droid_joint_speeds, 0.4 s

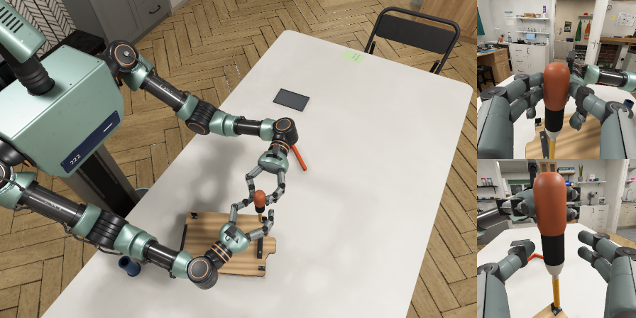R joints 39 -11 58 82 -73 7, 653 90 257, 19 98 5, 98 -19 0, 55, tips 0 -37 146, 12 35 147, -12 36 147. L joints 42 12 66 97 -87 18, 648 104 307, 15 -99 -2, -99 -15 0, 27, tips 0 22 144, 12 -22 146, -12 -22 146. Torso joints 671. Base. Camera 833 -250 1088, -32 46 -83, 86 51 -5

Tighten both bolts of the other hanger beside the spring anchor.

[0.00, 0.00, 0.00, 0.00, 0.00, 0.00, 0.56, 0.000, 0.000, 0.000, 0.000, 0.000, 0.000, 0.000, 0.000, 0.000, 0.00, 0.00, 0.00, 0.00, 0.00, 0.00, 0.90, 0.000, 0.000, 0.000, 0.000, 0.000, 0.000, 0.000, 0.000, 0.000, 0.000, 0.000, 0.000, 0.000]
